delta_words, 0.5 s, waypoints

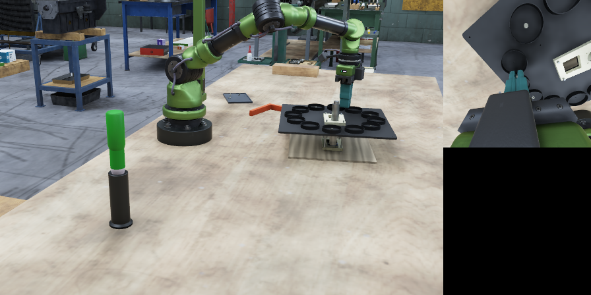R 386 396 1554, 0 100 0, -49 0 -87, 5. Camera 504, 0 33 94, 100 -1 0

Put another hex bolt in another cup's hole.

R left 2 up 9 ccw 1 close 5
